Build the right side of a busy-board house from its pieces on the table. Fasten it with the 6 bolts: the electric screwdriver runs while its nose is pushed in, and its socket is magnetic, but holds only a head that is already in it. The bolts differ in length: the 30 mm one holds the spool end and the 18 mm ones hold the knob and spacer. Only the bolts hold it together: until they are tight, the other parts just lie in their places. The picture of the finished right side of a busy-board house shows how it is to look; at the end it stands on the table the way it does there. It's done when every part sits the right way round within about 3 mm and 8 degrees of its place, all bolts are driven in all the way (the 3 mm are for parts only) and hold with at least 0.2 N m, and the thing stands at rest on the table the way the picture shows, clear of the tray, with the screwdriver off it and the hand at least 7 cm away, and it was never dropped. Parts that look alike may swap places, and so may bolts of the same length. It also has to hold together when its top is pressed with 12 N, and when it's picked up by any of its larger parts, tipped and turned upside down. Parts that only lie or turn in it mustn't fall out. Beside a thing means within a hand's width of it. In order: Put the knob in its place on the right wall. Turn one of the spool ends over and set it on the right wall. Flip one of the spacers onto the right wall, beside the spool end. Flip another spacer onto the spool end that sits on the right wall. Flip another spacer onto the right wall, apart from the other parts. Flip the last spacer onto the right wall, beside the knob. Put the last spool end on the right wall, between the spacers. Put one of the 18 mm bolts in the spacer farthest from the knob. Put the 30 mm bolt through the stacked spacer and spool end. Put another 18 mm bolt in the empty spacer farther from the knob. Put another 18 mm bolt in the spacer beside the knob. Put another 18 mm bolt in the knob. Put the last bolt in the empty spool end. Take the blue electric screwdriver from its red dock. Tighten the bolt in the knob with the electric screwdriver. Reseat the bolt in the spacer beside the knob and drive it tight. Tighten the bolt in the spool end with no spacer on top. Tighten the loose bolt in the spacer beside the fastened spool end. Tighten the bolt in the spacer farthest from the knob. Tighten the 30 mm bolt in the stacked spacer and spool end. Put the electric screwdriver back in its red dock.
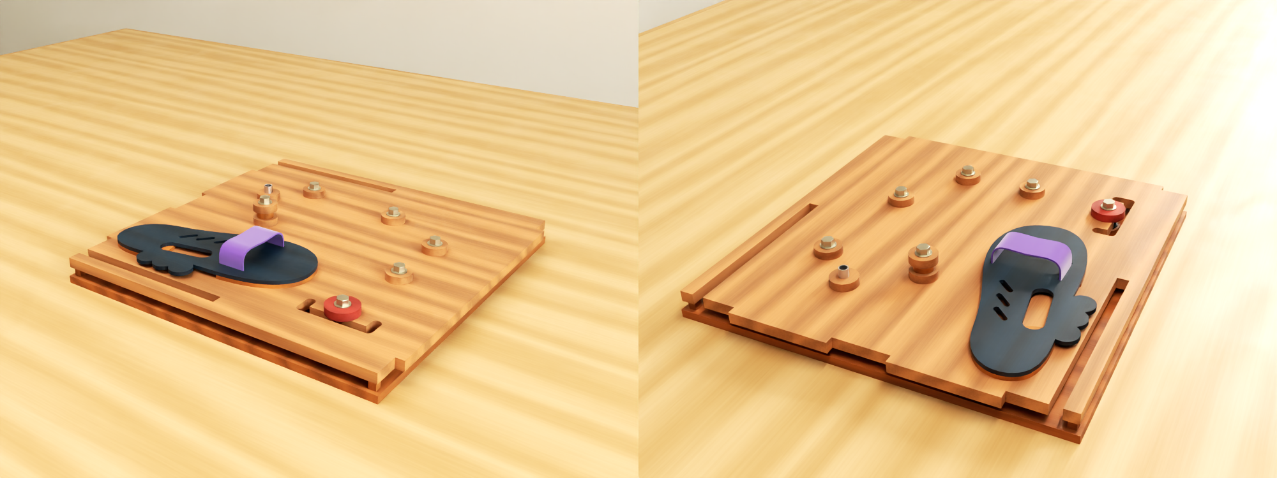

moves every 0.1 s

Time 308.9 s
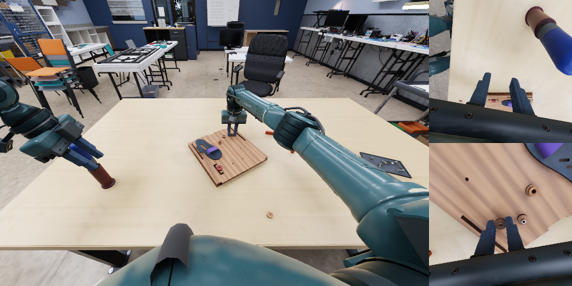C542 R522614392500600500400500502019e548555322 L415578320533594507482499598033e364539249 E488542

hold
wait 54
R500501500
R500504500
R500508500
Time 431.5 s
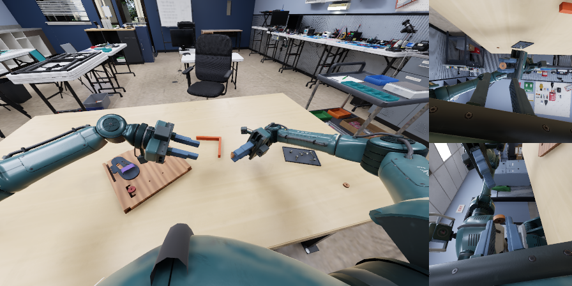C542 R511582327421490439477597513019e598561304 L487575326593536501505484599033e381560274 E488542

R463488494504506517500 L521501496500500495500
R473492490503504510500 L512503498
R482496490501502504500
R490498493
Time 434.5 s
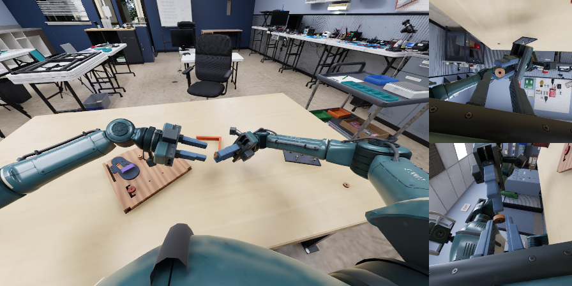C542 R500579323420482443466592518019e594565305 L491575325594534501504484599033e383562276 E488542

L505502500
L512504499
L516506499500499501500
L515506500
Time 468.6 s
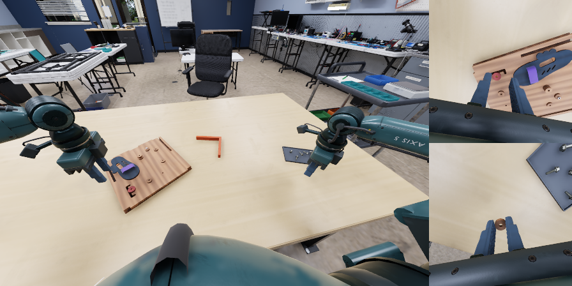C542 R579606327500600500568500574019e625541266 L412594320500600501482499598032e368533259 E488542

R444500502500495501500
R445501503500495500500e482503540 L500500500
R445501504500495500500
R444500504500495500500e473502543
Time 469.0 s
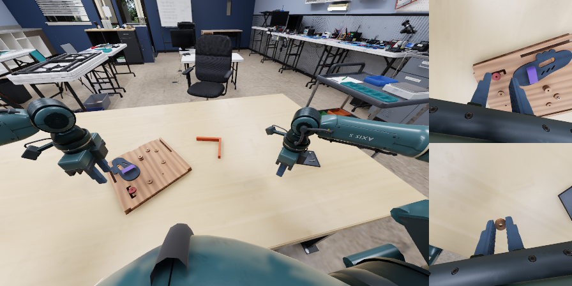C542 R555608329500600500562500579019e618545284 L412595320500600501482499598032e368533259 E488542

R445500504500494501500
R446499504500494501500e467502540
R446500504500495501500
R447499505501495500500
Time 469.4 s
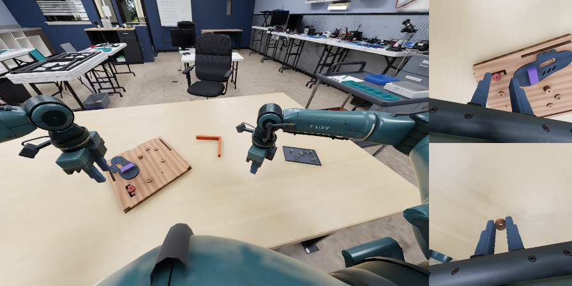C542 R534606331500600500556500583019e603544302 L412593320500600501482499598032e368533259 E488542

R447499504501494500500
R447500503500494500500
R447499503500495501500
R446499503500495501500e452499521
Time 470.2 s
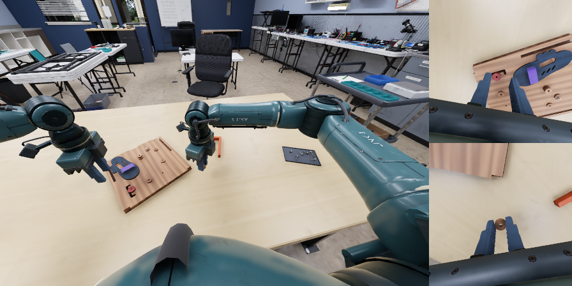C542 R484605336500600500541500591019e561546323 L412594320500600501482499598032e368532259 E488542

R445499503500496501500
R445499503501496501500
R445500504501496500500
R446501504500496500500
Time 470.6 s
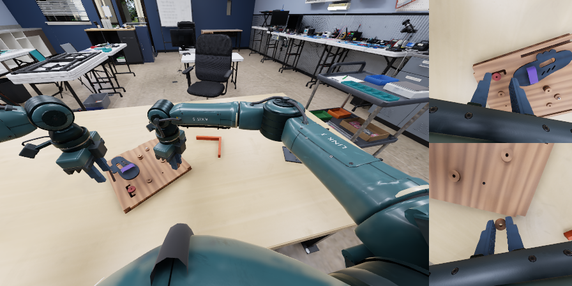C542 R460605338501600500536500593019e536546322 L412593320500600501482499598032e368532259 E488542

R453508503500497501500
R461516503501498501500
R476519504
R490518502
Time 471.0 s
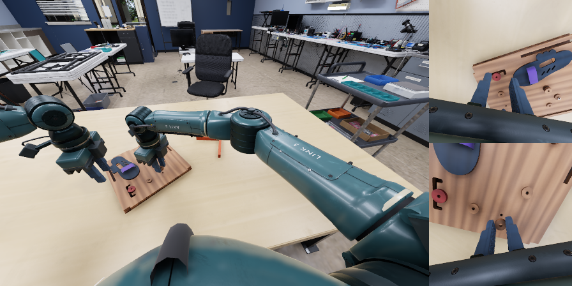C542 R446612339500600500533500594019e517549315 L412593320500600501482499598032e368532259 E488542

R499512502
hold
hold
hold
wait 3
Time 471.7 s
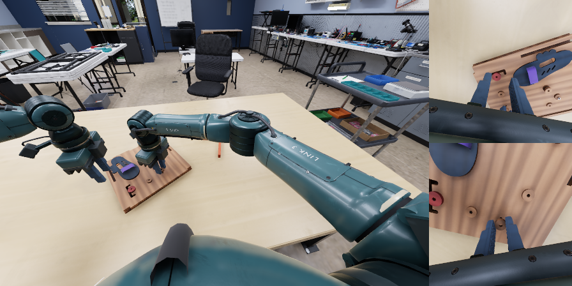C542 R446614339500600500533500594019e517551315 L412593320500600501482499598032e368532259 E488542

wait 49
R500501500
R500504500
R500508501
R500509501
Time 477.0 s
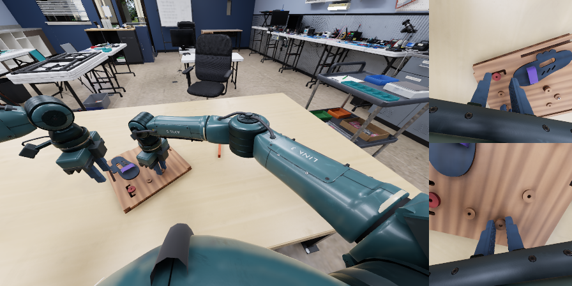C542 R446615339500600500533500594019e516551315 L412593320500600501482499598032e368532259 E488542

R500508501
R499505500
R499503499
hold
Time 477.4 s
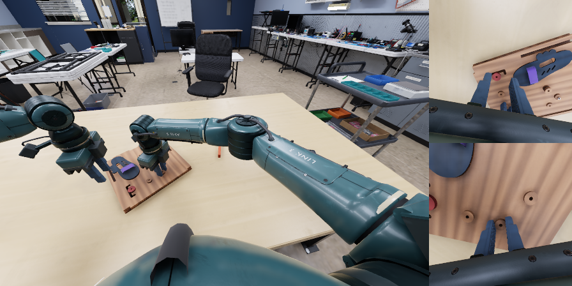C542 R446618340500600500533500594019e516553314 L412593320500600501482499598032e368532259 E488542

hold
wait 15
R500500500500499500514
R500500500500499500513
R500500500500500500500
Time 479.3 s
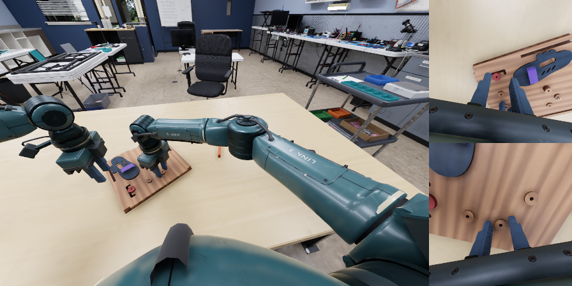C542 R446618339500600500532500595032e516553314 L412593320500600501482499598032e368532259 E488542

hold
hold
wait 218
R500497500
R500489500
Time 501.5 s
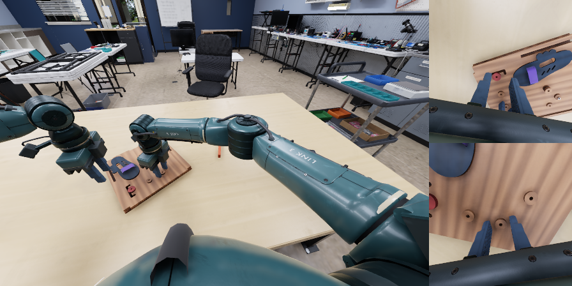C542 R446617339500600500533500594032e516553314 L412593320500600501482499598032e368532259 E488542

R503478500500502500503
R512467502500507500500
R525465505500514501495
R538476506501519501500
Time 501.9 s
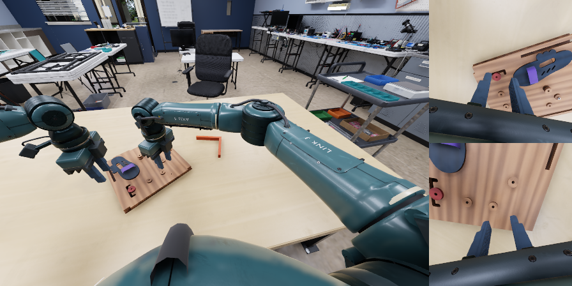C542 R453604341499600501546500589030e524546319 L412593320500600501482499598032e368532259 E488542

R547490507501523500500
R551498508500527501500
R552501509500530501500
R551502509500532501500
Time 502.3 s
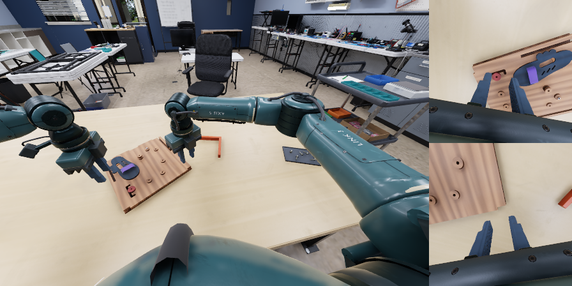C542 R475602344498600503578500562030e546545323 L412593320500600501482499598032e368532259 E488542

R549503509499532501500
R546504509499532501500
R544503509500533501500
R543502509500533501500
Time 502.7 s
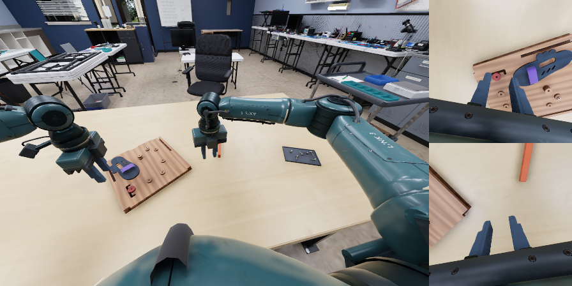C542 R493603347497600504597502524030e566546322 L412593320500600501482499598032e368532259 E488542

R543501508500533502500
R543501508500533502500
R542501508500532502500
R540502508499532502500
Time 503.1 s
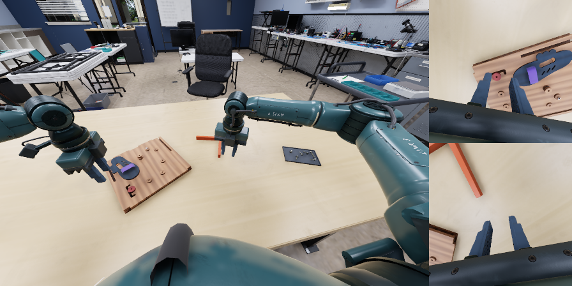C542 R514604350496600506595506469030e583546316 L412593320500600501482499598032e368532259 E488542

R540502508499533502500
R539501508500533502500
R539500508500532503500
R540501507499532503500
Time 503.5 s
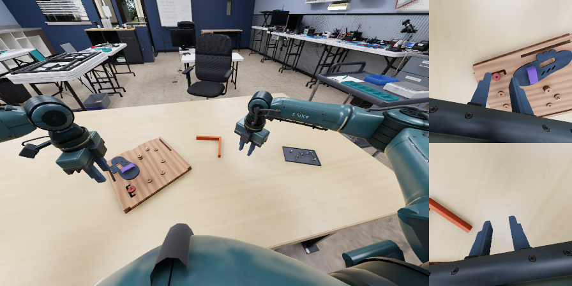C542 R532604354495600508568509427030e596547308 L412593320500600501482499598032e368532259 E488542

R540502507499532503500
R541503508499533503500
R541503509499533503500
R542502509499532503500
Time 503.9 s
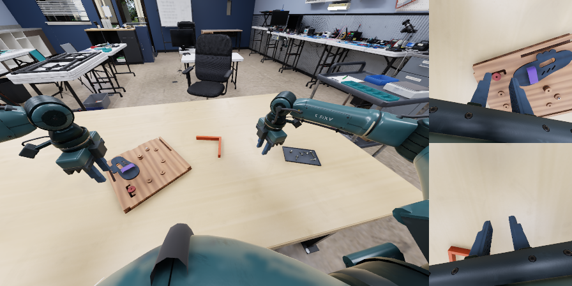C542 R550605357494599509524510403030e606547300 L412593320500600501482499598032e368532259 E488542

R542501509499532503500
R543501508499532504500
R545501507499532504500
R549501507499533504500
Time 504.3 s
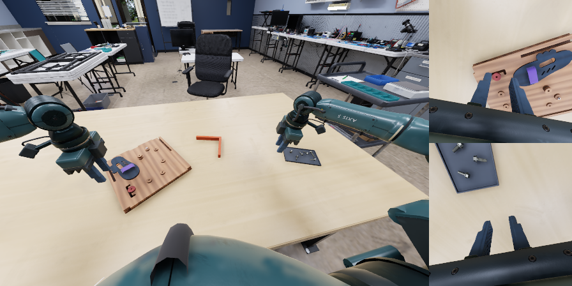C542 R569606360493599511475509404030e613547291 L412593320500600501482499598032e368532259 E488542

R550501508498532504500
R551501509498530504500
R550501510499528504500e507495489
R550502510499526503500 Le500500501
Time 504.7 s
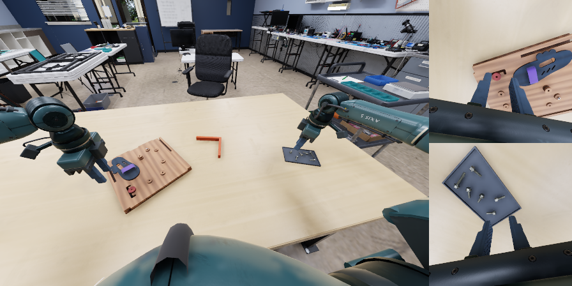C542 R592608363491599512435504424030e617547285 L412595320500600501482499598032e368533259 E488542

R548505509499523503500
R541510508499518502500
R530512506499512501500
R517514503500506500500
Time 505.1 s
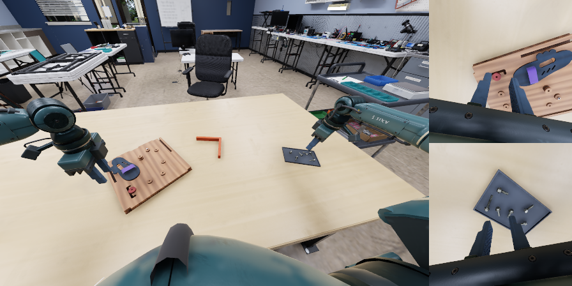C542 R608612366491599513419500442030e618547284 L412595320500600501482499598032e368533259 E488542

R506512501500502500500
R501507500
hold
hold
hold
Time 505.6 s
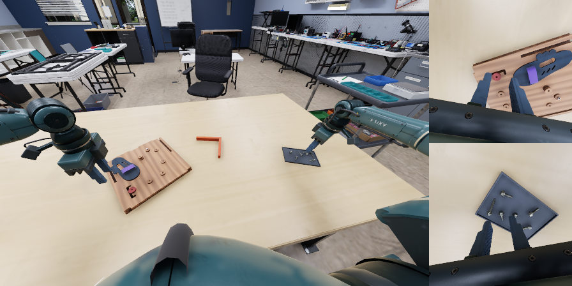C542 R609615366491599513418500442030e617548284 L412595320500600501482499598032e368533259 E488542

hold
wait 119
R498500500500496500500
R495500499500489499500
R493500498499481498500
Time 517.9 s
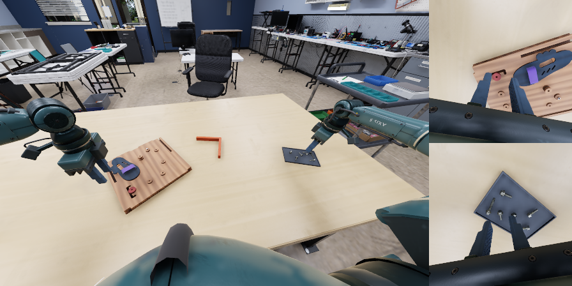C542 R608614365491599512423501436030e617548284 L412595320500600501482499598032e368533259 E488542

R492500497499474497500
R493500497499471497500
R493499497499469497500
R494499498499469498500
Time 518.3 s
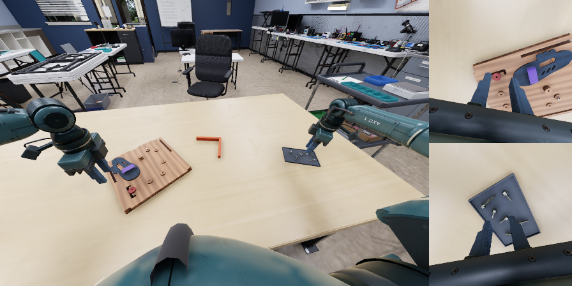C542 R604614364491599506456502410030e616549286 L412595320500600501482499598032e368533259 E488542

R494499498499468499500
R494500498499468499500
R494500498498469499500
R494500498498469500500
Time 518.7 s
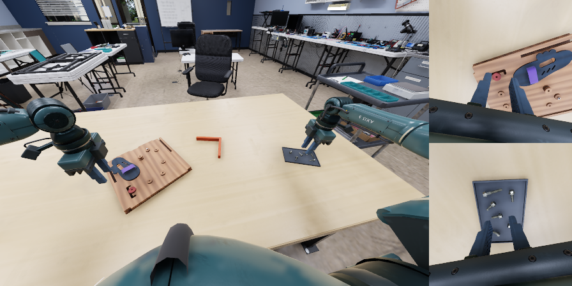C542 R602614364491600501497501400030e614550289 L412595320500600501482499598032e368533259 E488542

R494499497499468501500
R493499497499468501500
R493499498499469501500
R494500498498469502500
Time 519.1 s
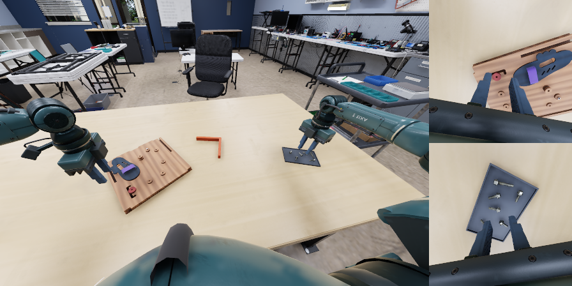C542 R598614362492599494549499413030e613550291 L412595320500600501482499598032e368533259 E488542

R494500498498469502500
R493500498499471503500
R493500497499476503500
R493501497499484502500
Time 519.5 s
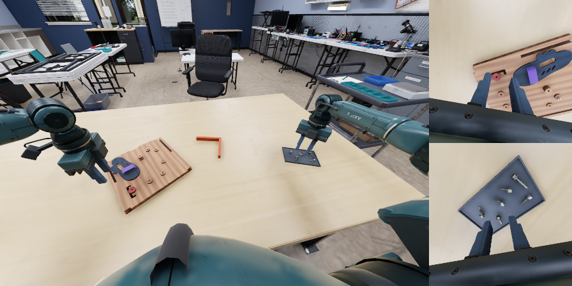C542 R595614361491599488580500440030e611551294 L412595320500600501482499598032e368533259 E488542

R494503498499491501500
R496502499
hold
R500500500
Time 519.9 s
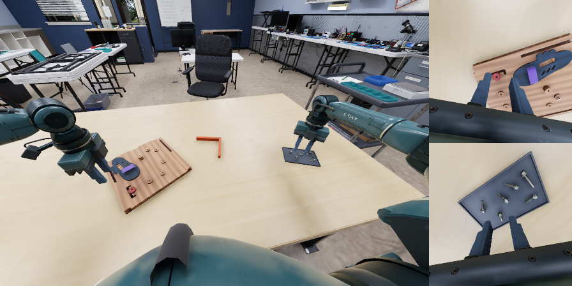C542 R594614361492599487585500447030e610551294 L412595320500600501482499598032e368533259 E488542

hold
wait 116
R500500500500500500491
R500503500
R500508500e499499501
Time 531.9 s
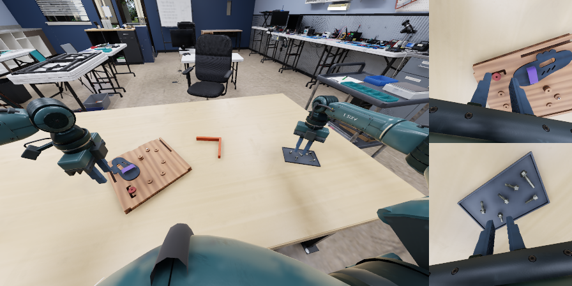C542 R594616361492599487585500447021e610551294 L412595320500600501482499598032e368533259 E488542

R500513500
R500516501501501500500
R500516500
R500512500
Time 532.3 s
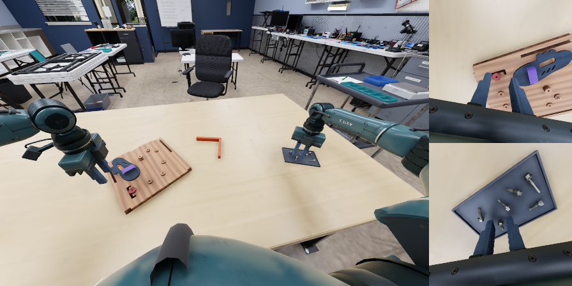C542 R594622361492599487584500446021e609553295 L412595320500600501482499598032e368533259 E488542

R500508500
R500504501
hold
R500501500
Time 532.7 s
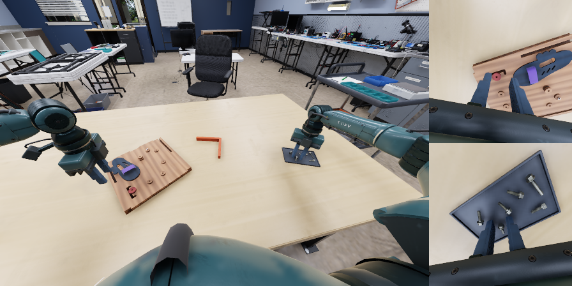C542 R594624361491599487584500446021e609554295 L412595320500600501482499598032e368533259 E488542

R500501500500500500479
hold
hold
hold
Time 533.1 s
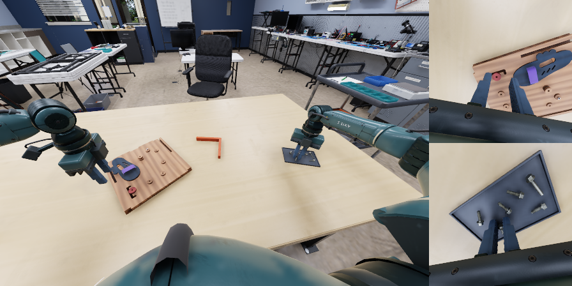C542 R594624361492599487584500446011e609554295 L412595320500600501482499598032e368533259 E488542

hold
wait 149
R500495500
R500485499
R496472500500499501500
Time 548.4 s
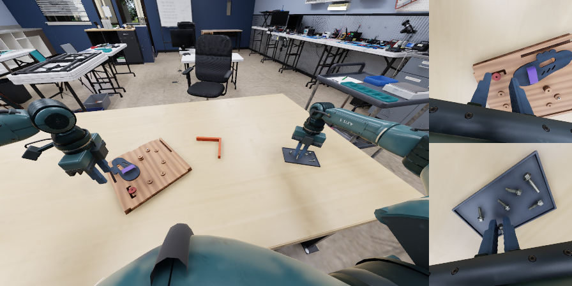C542 R594620361491599488584501446011e609553295 L412595320500600501482499598032e368533259 E488542

R490462501501496503500
R477462502502492506500
R462469501503490508500
R451482502504488509500
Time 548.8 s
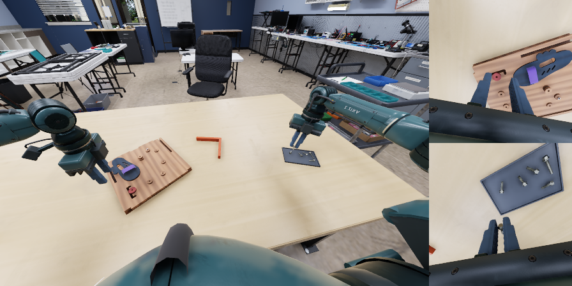C542 R581605362484598490590511457011e610549294 L412595320500600501482499598032e368533259 E488542

R446492503505487510500
R448499503506486510500
R451501502506486510500
R453501501507487510500
